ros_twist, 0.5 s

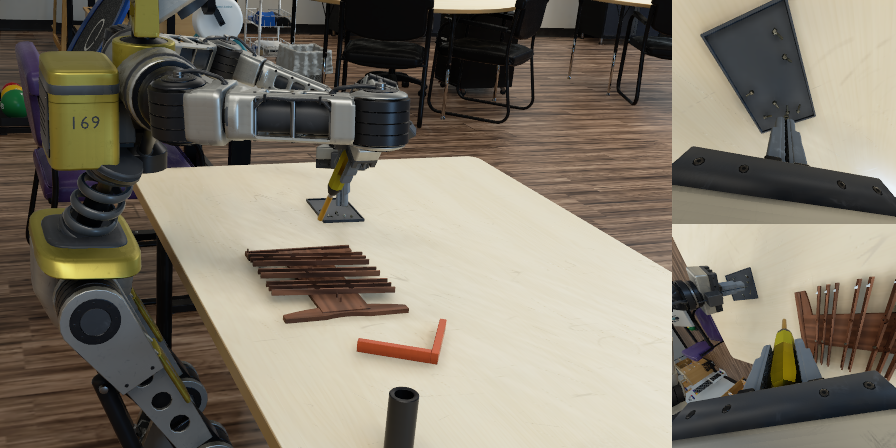R 419 0 960, -1 57 -82, -1 -82 -57, 31. L 530 253 803, 0 -15 -99, 79 -60 9, 2. Base. Camera -263 -1587 1481, 37 86 -34, 93 -37 7

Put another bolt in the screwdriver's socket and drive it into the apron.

right_twist: {linear: {x: 0.019, y: 0.020, z: -0.002}, angular: {x: 0.13, y: 0.00, z: 0.00}}
right_gripper: {position: 0.021}
left_twist: {linear: {x: -0.065, y: -0.056, z: 0.010}, angular: {x: -0.31, y: -0.37, z: -1.52}}
left_gripper: {position: 0.000}
cmd_vel: {linear: {x: 0.000, y: 0.000}, angular: {z: 0.000}}
